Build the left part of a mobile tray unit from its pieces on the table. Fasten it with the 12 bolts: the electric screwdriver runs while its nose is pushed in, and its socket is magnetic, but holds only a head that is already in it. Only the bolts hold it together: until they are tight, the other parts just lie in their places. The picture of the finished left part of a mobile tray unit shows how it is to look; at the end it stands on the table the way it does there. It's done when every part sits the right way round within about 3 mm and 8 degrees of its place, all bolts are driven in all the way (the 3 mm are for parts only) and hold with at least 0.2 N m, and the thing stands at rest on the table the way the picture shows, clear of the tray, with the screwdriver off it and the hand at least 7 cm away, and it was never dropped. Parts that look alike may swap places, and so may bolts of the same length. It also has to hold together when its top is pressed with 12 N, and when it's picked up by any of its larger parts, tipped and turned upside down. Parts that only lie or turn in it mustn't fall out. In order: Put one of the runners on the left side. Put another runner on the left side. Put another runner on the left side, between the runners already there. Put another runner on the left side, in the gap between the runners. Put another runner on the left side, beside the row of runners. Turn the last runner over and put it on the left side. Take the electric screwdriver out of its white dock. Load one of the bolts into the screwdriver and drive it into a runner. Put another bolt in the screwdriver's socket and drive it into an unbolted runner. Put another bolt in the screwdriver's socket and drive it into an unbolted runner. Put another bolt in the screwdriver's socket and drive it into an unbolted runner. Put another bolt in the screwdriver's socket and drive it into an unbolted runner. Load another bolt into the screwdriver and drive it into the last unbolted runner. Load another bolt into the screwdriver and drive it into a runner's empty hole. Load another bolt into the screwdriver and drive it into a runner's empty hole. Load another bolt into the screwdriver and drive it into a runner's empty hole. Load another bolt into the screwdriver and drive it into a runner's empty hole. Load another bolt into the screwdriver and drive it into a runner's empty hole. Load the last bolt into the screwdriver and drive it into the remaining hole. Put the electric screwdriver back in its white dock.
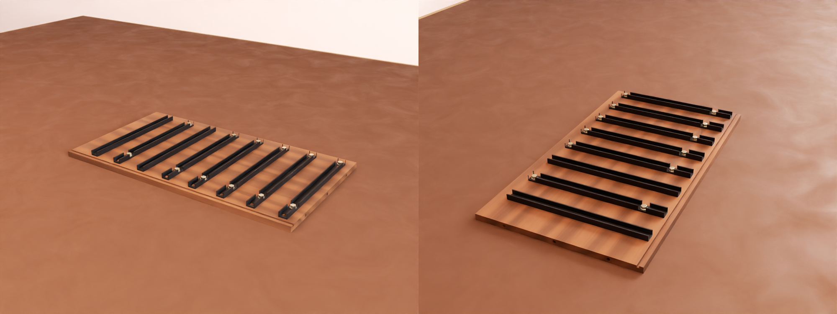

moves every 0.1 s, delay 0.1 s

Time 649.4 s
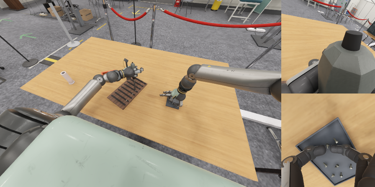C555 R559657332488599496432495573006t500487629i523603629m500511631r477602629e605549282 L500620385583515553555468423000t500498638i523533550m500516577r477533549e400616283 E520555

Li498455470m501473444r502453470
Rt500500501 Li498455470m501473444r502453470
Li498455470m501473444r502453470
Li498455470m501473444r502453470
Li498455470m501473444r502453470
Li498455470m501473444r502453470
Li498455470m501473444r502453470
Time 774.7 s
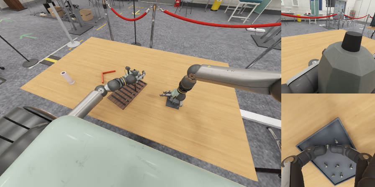C555 R559657333488599496432495573005t500488629i523603629m500511631r477602629e605549282 L504617372583501556556501417000t500497638i523533550m500516577r477533549e400621270 E520555

L500511498i498455470m502474443r502453470
L500512498500500499500i498455470m502474443r502453470
L499513499i498455470m502474443r502453470
L499513499i498455471m502474443r502453470
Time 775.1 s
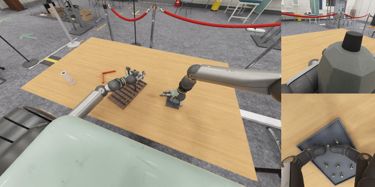C555 R559658333488599496432495573006t500487629i523603629m500511631r477602629e605549283 L504618373583502556556501417000t500497638i523533550m500516577r477533549e400621271 E520555

Li498455471m502474443r502453470
Li498455471m502474443r502453470
Li498455471m502474443r502453470
Li498455471m502474443r502453470
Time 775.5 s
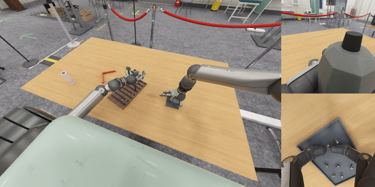C555 R559658333488599496432495573006t500487629i523603629m500511631r477602629e605549283 L504618373583503556556501417000t500497638i523533550m500516577r477533549e400621271 E520555

Li498455471m502474443r502453470
Lt500484492i498455471m502474443r502453470
Li498455471m502474443r502453470
Li498455471m502474443r502453470
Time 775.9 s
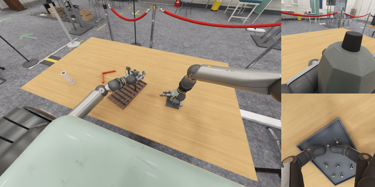C555 R559657333488599496432495573006t500487629i523603629m500511631r477602629e605549283 L504618373583503556556501417000t500497638i523533550m500516577r477533549e400621271 E520555

Li498455471m502474443r502453470
Li498455471m502474443r502453470
Li498455471m502474443r502453470
Li498455471m502474443r502453470
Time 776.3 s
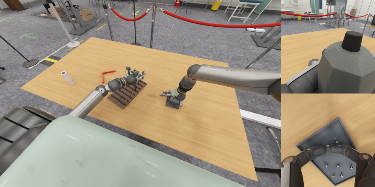C555 R559657333488599496432495573006t500487629i523603629m500511631r477602629e605549283 L504618373583503556556501417000t500497638i523533550m500516577r477533549e400621271 E520555

Li498455471m502474443r502453470
Li498455471m502474443r502453470
Li498455471m502474443r502453470
Li498455471m502474443r502453470
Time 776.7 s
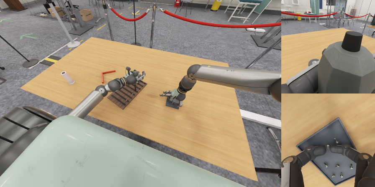C555 R559657333488599496432495573006t500487629i523603629m500511631r477602629e605549283 L504618373583503556556501417000t500497638i523533550m500516577r477533549e400621271 E520555

Lt500484491i498455471m502474443r502453470
Li498455471m502474443r502453470
Li498455471m502474443r502453470
Li498455471m502474443r502453470
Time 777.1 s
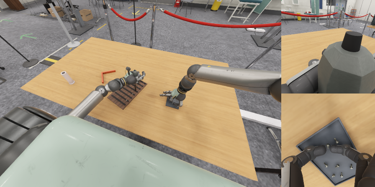C555 R559657333488599496432495573006t500487629i523603629m500511631r477602629e605549283 L504618373582503557557501418000t500497637i523533550m500516577r477533549e400621270 E520555

Li498455471m502474443r502453470
Li498455471m502474443r502453470
Lt500485493i498455471m502474443r502453470
Li498455471m502474443r502453470
Li498455471m502474443r502453470
Li498455471m502474443r502453470
Li498455471m502474443r502453470
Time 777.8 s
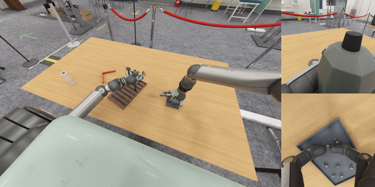C555 R559657333488599496432495573006t500487629i523603629m500511631r477602629e605549283 L504618373583503556556501417000t500497637i523533550m500516577r477533549e400621271 E520555

Li498455471m502474443r502453470
Li498455471m502474443r502453470
Li498455471m502474443r502453470
Li498455471m502474443r502453470
Li498455471m502474443r502453470
Lt500485493i498455471m502474443r502453470
Li498455471m502474443r502453470
Li498455471m502474443r502453470
Li498455471m502474443r502453470
Li498455471m502474443r502453470
Li498455471m502474443r502453470
Li498455471m502474443r502453470
Li498455471m502474443r502453470
Rt500501500m500499500 Li498455471m502474443r502453470
Rt500505500m500495500 L498504498500500497500i498455471m502474443r502453470
R500501499 L496498500499500496500i498455471m502474443r502453470
R500501499t500504500m500495500 L492496504497501493500i498455471m502474443r503453470
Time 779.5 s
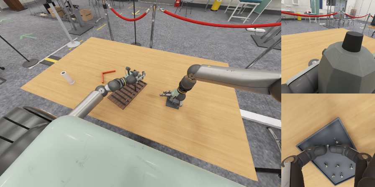C555 R559657333488599496432495573001t500490629i523603629m500508631r477602629e605549283 L503618373583502556556500417000t500497638i523533550m500516577r477533549e400621270 E520555

Rt500504501 L488498508493500490500i498455471m502474443r503453470
Rt500500499i500499501m500498499 L484501512490500488500i498455471m502474443r503453470
Rt500501498i500495504m500495496r500497503 L482503514489500487500t500484492i498455471m502474443r503453470
Ri500494505r500494505 L482505514488500486500i498455471m502474443r503453470
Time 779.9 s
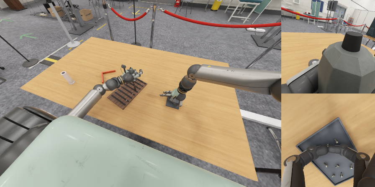C555 R559657332488599496432495573000t500492629i523602630m500506631r477602629e605549282 L498617377583496556555482418000t500497638i523533550m500516577r477533549e401622270 E520555

Rt500502498i500494505m500495497r500494505 L482506515487500486500i498455471m502474443r503453470
R500495499t500503499i500494505m500495498r500494505 L484507514488500487500i498455471m502474443r503453470
R500488499i500494505r500494505 L486508512489500488500i498455471m502474443r503453470
R501484500i500493505r500494504 L488506509491500489500i498455471m502474443r503453470e505502504
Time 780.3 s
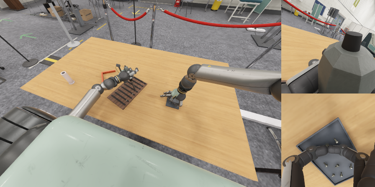C555 R559656332488599496432495573000t500491628i523595636m500506630r477596635e605548282 L490619384581490558549457424000t500497638i523533550m500516577r477533549e403623270 E520555

R501485499i500496503r500497502 L491504506493500491500i498455471m502474443r503453470
R501489498i500499501r500498501 L494501504495500494500i498455471m502474443r503453470
Ri500499500r500496502 L497498502497500497500i498455471m502474443r503453470
Ri500500499 L499495500498499498500i498455471m502474443r503453470
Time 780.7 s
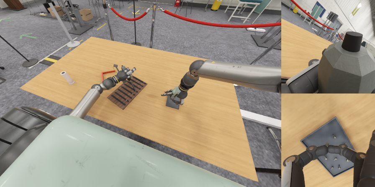C555 R559651332488599496432495573000t500491629i523591639m500506630r477590639e606545281 L486621387580487558543445428000t500497638i523533550m500516577r477533549e405624271 E520555

R500500499r500495503 L499494500i498455471m502474443r503453470
Rr500495503 Lt500484491i498455471m502474443r503453470
Li498455471m502474443r503453470
L501498499i498455471m502474443r503453470
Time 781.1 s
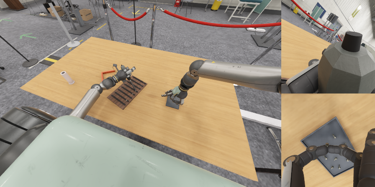C555 R559651332488599496432495573000t500491629i523586642m500506630r477584642e606545281 L486620388579486559543444429000t500497637i523533550m500516577r477533549e405624271 E520555

Li498455471m502474443r503453470
Li498455471m502474443r503453470
Li498455471m502474443r503453470
Lt500485493i498455471m502474443r503453470
Li498455471m502474443r503453470
Rm500496498 Li498455471m502474443r503453470
Rt500503498 Li498455471m502474443r503453470
Li498455471m502474443r503453470
Li498455471m502474443r503453470
Li498455471m502474443r503453470
Li498455471m502474443r503453470
Li498455471m502474443r503453470
Li498455471m502474443r503453470
Lt500485493i498455471m502474443r503453470
Li498455471m502474443r503453470
Li498455471m502474443r503453470
Li498455471m502474443r503453470
Li498455471m502474443r503453470
Li498455471m502474443r503453470
Li498455471m502474443r503453470
Li498455471m502474443r503453470
Li498455471m502474443r503453470
Li498455471m502474443r503453470
Li498455471m502474443r503453470
Li498455471m502474443r503453470
Li498455471m502474443r503453470
Li498455471m502474443r503453470
Lt500484492i498455471m502474443r503453470
Li498455471m502474443r503453470
Li498455471m502474443r503453470
Li498455471m502474443r503453470
Li498455471m502474443r503453470
Li498455471m502474443r503453470
Li498455471m502474443r503453470
Li498455471m502474443r503453470
Li498455471m502474443r503453470
Li498455471m502474443r503453470
Lt500484491i498455471m502474443r503453470
Li498455471m502474443r503453470
Li498455471m502474443r503453470
Li498455471m502474443r503453470
Li498455471m502474443r503453470
Rm500496499 Li498455471m502474443r503453470
Lt500485493i498455471m502474443r503453470
Li498455471m502474443r503453470
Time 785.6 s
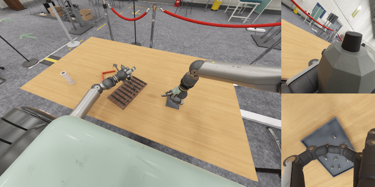C555 R559651332488599496432495573000t500491629i523586642m500506631r477583643e606545281 L486619388579486559543444429000t500496637i523533550m500516577r477533549e405624271 E520555

Li498455471m502474443r503453470
Li498455471m502474443r503453470
Rm500497498 Li498455471m502474443r503453470
Li498455471m502474443r503453470
Li498455471m502474443r503453470
Rt500504497 Li498455471m502474443r503453470
Li498455471m502474443r503453470
Lt500485493i498455471m502474443r503453470
Li498455471m502474443r503453470
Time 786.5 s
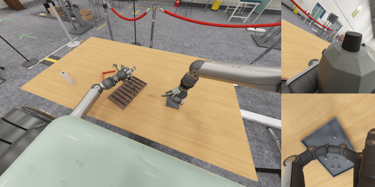C555 R559651332488599496432495573000t500491629i523586642m500506631r477583643e606545281 L486619388579486559543444429000t500497638i523533550m500516577r477533549e405624271 E520555

Li498455471m502474443r503453470
Li498455471m502474443r503453470
Li498455471m502474443r503453470
Li498455471m502474443r503453470
Li498455471m502474443r503453470
Li498455471m502474443r503453470
Li498455471m502474443r503453470
Li498455471m502474443r503453470
Li498455471m502474443r503453470
Li498455471m502474443r503453470
Rm500497499 Li498455471m502474443r503453470
Lt500484492i498455471m502474443r503453470
Li498455471m502474443r503453470
Li498455471m502474443r503453470
Li498455471m502474443r503453470
Li498455471m502474443r503453470
Li498455471m502474443r503453470
Li498455471m502474443r503453470
Li498455471m502474443r503453470
Li498455471m502474443r503453470
Li498455471m502474443r503453470
Li498455471m502474443r503453470
Lt500484491i498455471m502474443r503453470
Li498455471m502474443r503453470
Li498455471m502474443r503453470
Li498455471m502474443r503453470
Li498455471m502474443r503453470
Li498455471m502474443r503453470
Lt500485493i498455471m502474443r503453470
Li498455471m502474443r503453470
Li498455471m502474443r503453470
Li498455471m502474443r503453470
Li498455471m502474443r503453470
Li498455471m502474443r503453470
Li498455471m502474443r503453470
Li498455471m502474443r503453470
Li498455471m502474443r503453470
Li498455471m502474443r503453470
Lt500485493i498455471m502474443r503453470
Li498455471m502474443r503453470
Li498455471m502474443r503453470
Li498455471m502474443r503453470
Li498455471m502474443r503453470
Li498455471m502474443r503453470
Li498455471m502474443r503453470
Li498455471m502474443r503453470
Li498455471m502474443r503453470
Li498455471m502474443r503453470
Li498455471m502474443r503453470
Li498455471m502474443r503453470
Li498455471m502474443r503453470
Lt500484492i498455471m502474443r503453470
Li498455471m502474443r503453470
Li498455471m502474443r503453470
Li498455471m502474443r503453470
Li498455471m502474443r503453470
Li498455471m502474443r503453470
Li498455471m502474443r503453470
Li498455471m502474443r503453470
Li498455471m502474443r503453470
Li498455471m502474443r503453470
Li498455471m502474443r503453470
Lt500484491i498455471m502474443r503453470
L501494498i498455471m502474443r503453470
L503489496501500501500i498455471m502474443r503453470
L508481488505501504500i498455471m502474443r503453470
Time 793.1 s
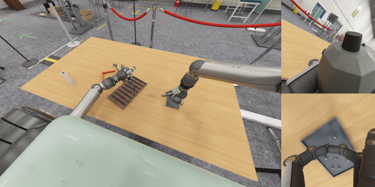C555 R559651332488599496432495573000t500491629i523586642m500506631r477583643e606545281 L486619388579486559543444429000t500497637i523533550m500516577r477533549e405624271 E520555

L514474477511501506500i498455471m502474443r503453470
L522468463518501509500i498455471m502474443r503453470
L531465451523502512500t500485493i498455471m502474443r503453470
L536467443527502513500i498455471m502474443r503453470
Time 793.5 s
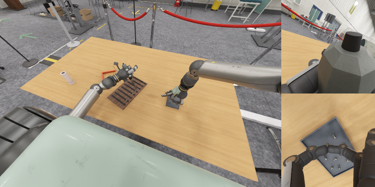C555 R559651332488599495432495573000t500491629i523586642m500506631r477583643e606545281 L492609378581483556546460421000t500496637i523533550m500516576r477533549e403624267 E520555

L538473438530502514500i498455471m502474443r503453470
L539481436530502514500i498455471m502474443r503453470
L539489435530502514500i498455471m502474443r503453470e494498487
L537497435530502515500i497455471m502473444r503453470
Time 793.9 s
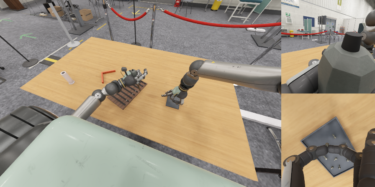C555 R559651332488599496432495573000t500491629i523586642m500506631r477583643e606545281 L508597353587479545547507412000t500497637i523533550m500516576r477533549e400623259 E520555

L534504436530503515500i497455471m502473444r503453470
L534511437531503515500i497455471m502473444r503453470
L533517441530502515500i497455471m503474442r503453470
R497497499500498500500 L533524442531502515500i497455471m502473444r503453470
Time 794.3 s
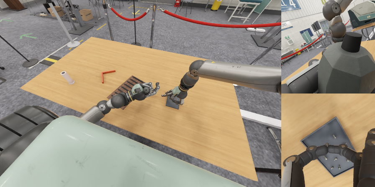C555 R559651333488599496432495573000t500491629i523586642m500506631r477583643e606545281 L524599325592481533538554425000t500497637i523533550m500516576r477533549e399623253 E520555

R491494499500494500500 L531529446531503515500t500485493i497455471m503474442r503453470
R482489500499488499500 L529535450531503515500i497455471m503474443r503453470
R474484501499482499500 L525538457530502515500i497455471m502473444r503453470
R465479502499476499500 L520537464528502514500i497455471m502473444r503453470
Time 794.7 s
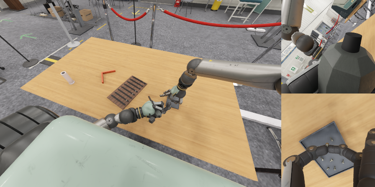C555 R555649333488599494425496566000t500491629i523586642m500506631r477583643e602544284 L538612302597488523521589458000t500497638i523533550m500516576r477533549e402625247 E520555

R456475501498471499500e456479519 L516536470525502513500i497455471m502473444r503453470
R453476500497469499500 L510527479519502510500i497455471m503474442r503453470
R452478500498467499500 L506518487513502508500i497455471m502473444r503453470
R455481499498469499500 L504509493507501505500i497455471m503474442r503453470
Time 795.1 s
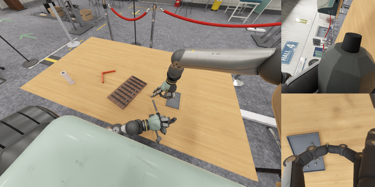C555 R538639333494599487405498531000t500491629i523586642m500506631r477583643e585535291 L545627289598497519504600493000t500497638i523533550m500516576r477533549e405627244 E520555

R461484495498472499500 Li497455471m503474443r503453470
R471489492499478499500 Li497455471m502473444r503453470
R483493489499486499500 Li497455471m502473444r503453470
R492497489499492500500 L501499499501500502500i497455471m502473444r503453470
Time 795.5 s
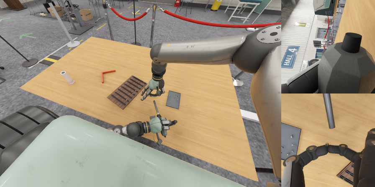C555 R522632332502599484401500490000t500491629i523586642m500506631r477583643e567529294 L547630287598500518500600499000t500497638i523533550m500516576r477533549e406627244 E520555

R498499490e500495499 Li497455471m503474442r503453470
R500499493 Li497455471m502473444r503453470
Lt500484492i497455471m503474442r503453470
Li497455471m503474443r503453470
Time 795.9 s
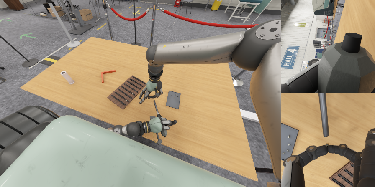C555 R519632328503598483401500483000t500491629i523586642m500506631r477583643e566527294 L547630287598501518499600500000t500497638i523533550m500516576r477533549e406627244 E520555

Li497455471m502473444r503453470
Li497455471m502473444r503453470
Li497455471m502473444r503453470
Li497455471m503474443r503453470
Li497455471m502473444r503453470
Li497455471m503474442r503453470
Li497455471m502473444r503453470
Li497455471m503474442r503453470
Lt500484491i497455471m503474443r503453470
Li497455471m502473444r503453470
Li497455471m502473444r503453470
Li497455471m503474443r503453470
Li497455471m502473444r503453470
Li497455471m503474443r503453470
Lt500485493i497455471m502473444r503453470
Li497455471m503474443r503453470
Li497455471m502473444r503453470
Li497455471m503474443r503453470
Li497455471m502473444r503453470
Li497455471m503474443r503453470
Li497455471m502473444r503453470
Li497455471m503474443r503453470
Li497455471m502473444r503453470
Li497455471m503474443r503453470
Li497455471m502473444r503453470
Li497455471m503474443r503453470
Li497455471m502473444r503453470
Lt500485493i497455471m503474443r503453470
Li497455471m502473444r503453470
Li497455471m503474443r503453470
Li497455471m502473444r503453470
Li497455471m503474443r503453470
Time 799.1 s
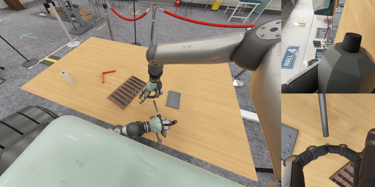C555 R519632328503598483401500483000t500491629i523586642m500506631r477583643e566527294 L547630287598501518499600500000t500497638i523533550m500516576r477533549e406627244 E520555

Li497455471m502473444r503453470
Li497455471m503474443r503453470
Li497455471m502473444r503453470
Li497455471m503474443r503453470
Li497455471m502473444r503453470
Li497455471m503474443r503453470
Lt500484492i497455471m502473444r503453470
Li497455471m503474443r503453470
R501499497 Li497455471m502473444r503453470
R501498494499499500500t500503497i500506496r500500499 Li497455471m503474443r503453470
R502498493498499500500r500501499 Li497455471m502473444r503453470
R502498492497500500500m500498499r500502499 Li497455471m503474443r503453470
R502498493 Li497455471m502473444r503453470
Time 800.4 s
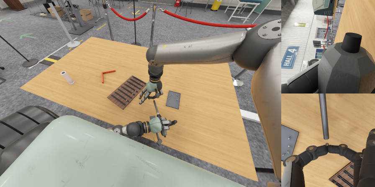C555 R519632327503598481402500482000t500491629i523588640m500506631r477583643e566527294 L547630287598501518499600500000t500497638i523533550m500516576r477533549e406627244 E520555

R502498494i500504497r500502499 Li497455471m503474443r503453470
R501500496t500503498 Lt500484491i497455471m502473444r503453470
R501502497 Li497455471m503474443r503453470
R500503497 Li497455471m502473444r503453470
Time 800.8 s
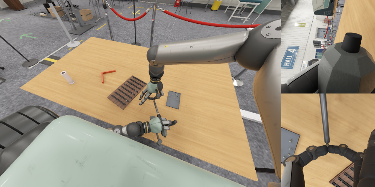C555 R520631325503598480402499483000t500491628i523590639m500506630r477585642e567527294 L547630287598501518499600500000t500497638i523533550m500516576r477533549e406627244 E520555

R500502497502500500500 Li497455471m503474443r503453470
R501501497504500500500 L500501500500500504500i497455471m502473444r503453470
R501500496506500501500 L500504500499500509500i497455471m503474443r503453470
R501499496508500501500r500501499 L500507500498501514500i497455471m502473444r503453470
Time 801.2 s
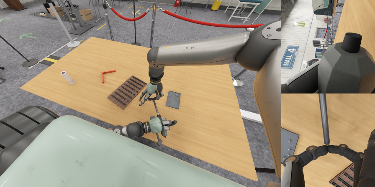C555 R520633324503598482402500483000t500491628i523590639m500506630r477585641e568527293 L547630287598502518498600499000t500496637i523533550m500516576r477533549e406627244 E520555

R502498497510500501500 L500509500497501518500t500485493i497455471m503474443r503453470
R501498497508500501500 L499511501497501520500i497455471m502473444r503453470
L499511501497501520500i497455471m503474443r503453470
L498510500497501520500i497455471m502473444r503453470
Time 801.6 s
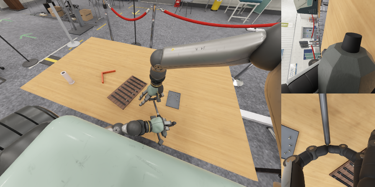C555 R520632324501600495402500482000t500491629i523590639m500506630r477586641e574526292 L546635287595526518475597495000t500497637i523533550m500516576r477533549e407628247 E520555

L498510500496501521500i497455471m503474443r503453470
R501499497 L497510499496501520500i497455471m502473444r503453470
L495509499497501520500i497455471m503474443r503453470
L495509499497501520500i497455471m502473444r503453470
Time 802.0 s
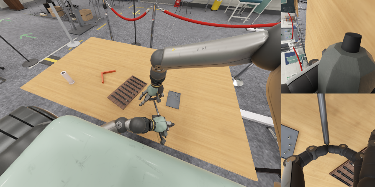C555 R520632324501600495402500482000t500491629i523590639m500506631r477586640e574526292 L545641287584552516449586490000t500497637i523533550m500516576r477533549e412630256 E520555

L496508499497501518500i497455471m503474443r503453470e534501552
L495508499497501516500i497455471m502473444r503453470e539496558
L495507499498501513500i497455471m503474443r503453470e538493553
L496505499498501511500t500485493i497455471m502473444r503453470e535491547
